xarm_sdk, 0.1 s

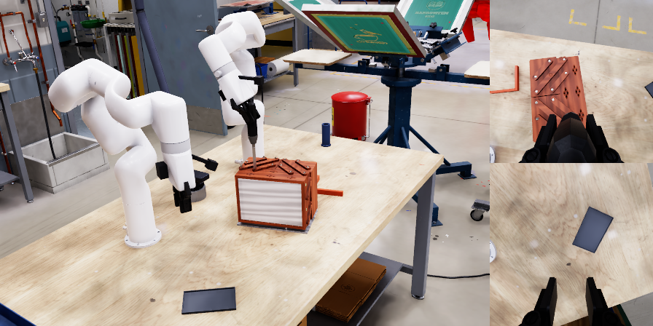R 400 -450 289, 0 0 -100, 88 -47 0, 34. L 328 -28 396, 50 7 -86, 16 -99 1, 34. Camera 1299 -1315 907, -57 73 -39, 80 59 -7
right.set_servo_cartesian([400.2, -449.9, 288.6, -180.0, 0.1, 62.2])
right.set_gripper_position(329)
left.set_servo_cartesian([328.4, -28.5, 395.8, 179.6, -30.2, 9.2])
left.set_gripper_position(328)

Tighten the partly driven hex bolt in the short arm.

right.set_servo_cartesian([400.3, -449.9, 288.7, -180.0, 0.1, 62.2])
left.set_servo_cartesian([328.3, -28.4, 395.5, 179.5, -30.3, 9.2])
left.set_gripper_position(0)
